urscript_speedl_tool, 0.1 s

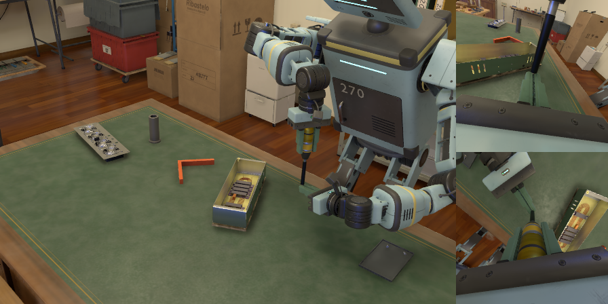R 238 670 1252, 1 100 -3, -95 0 -30, 32. L 244 805 1245, -56 18 81, 82 0 57, 2. Base. Camera 918, 1 48 88, 100 -2 0

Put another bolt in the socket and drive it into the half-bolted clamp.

speedl(in_tool([0.012, -0.004, 0.006, 0.00, 0.00, 0.00]), a=5) # right
rq_move(254) # right
speedl(in_tool([0.000, 0.000, 0.000, 0.00, 0.00, 0.00]), a=5) # left
rq_move(255) # left
set_base([0.000, 0.000, 0.00])
